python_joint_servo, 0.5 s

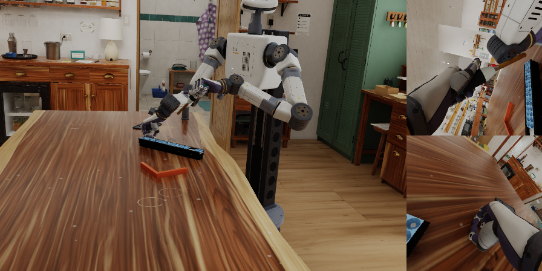R joints 43 -6 -38 58 -17 -109 105, 612 -100 -5, 0 -3 -100, 21 -98 3, 0, tips 18 40 105, 20 53 107, 7 45 64, -10 43 57, -22 41 52. L joints 25 41 -42 131 -14 -55 18, 562 143 228, 82 21 -54, -53 64 -56, 0, tips 67 -95 78, 21 -32 80, 6 -26 65, -11 -25 57, -27 -27 51. Torso joints 666. Base. Camera 1687 1488 574, -64 -72 -28, -76 65 5
right.servo_j([0.744, -0.112, -0.661, 1.014, -0.302, -1.910, 1.824])
right.gripper.move(0.000)
right.move_thumb(0.018, 0.040, 0.105)
right.move_index(0.020, 0.053, 0.107)
right.move_middle(0.007, 0.045, 0.064)
right.move_ring(-0.010, 0.043, 0.057)
right.move_little(-0.022, 0.041, 0.052)
left.servo_j([0.439, 0.719, -0.738, 2.290, -0.242, -0.965, 0.318])
left.gripper.move(0.000)
left.move_thumb(0.067, -0.095, 0.078)
left.move_index(0.021, -0.032, 0.080)
left.move_middle(0.006, -0.026, 0.065)
left.move_ring(-0.011, -0.025, 0.057)
left.move_little(-0.027, -0.027, 0.051)
torso.move(0.666)
base.move(0.000, 0.000, 0.000)

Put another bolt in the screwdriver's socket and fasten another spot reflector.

right.servo_j([0.744, -0.109, -0.660, 1.018, -0.300, -1.914, 1.821])
right.move_thumb(0.019, 0.045, 0.103)
right.move_index(0.020, 0.048, 0.105)
right.move_middle(0.007, 0.045, 0.063)
right.move_little(-0.022, 0.042, 0.051)
left.servo_j([0.443, 0.718, -0.737, 2.291, -0.234, -0.970, 0.318])
left.move_thumb(0.065, -0.095, 0.080)
left.move_index(0.022, -0.031, 0.076)
left.move_middle(0.005, -0.030, 0.061)
left.move_ring(-0.012, -0.028, 0.053)
left.move_little(-0.026, -0.027, 0.051)
